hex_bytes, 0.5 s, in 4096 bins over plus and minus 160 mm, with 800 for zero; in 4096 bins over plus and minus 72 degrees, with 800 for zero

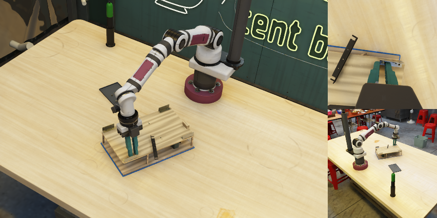R -45 1216 1135, 12 99 -11, -84 4 -54, 11. Camera 1301, 4 66 75, 100 -5 0

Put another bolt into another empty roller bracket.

7E77F979D800800800DC7
